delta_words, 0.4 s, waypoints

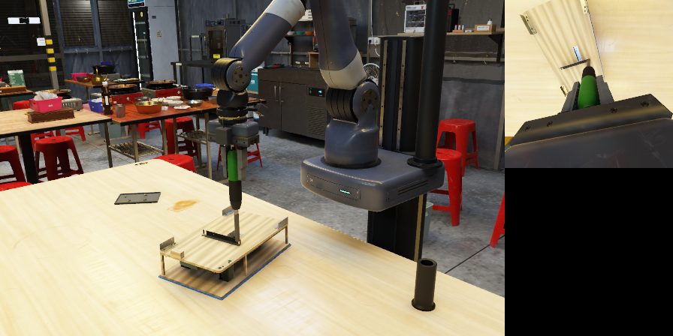R -50 319 1019, 0 100 0, 83 1 -56, 30. Base. Camera 1332, -1 29 96, 100 3 0

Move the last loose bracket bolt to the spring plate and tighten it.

R left 2 down 9 away 1 close 30 B500500500
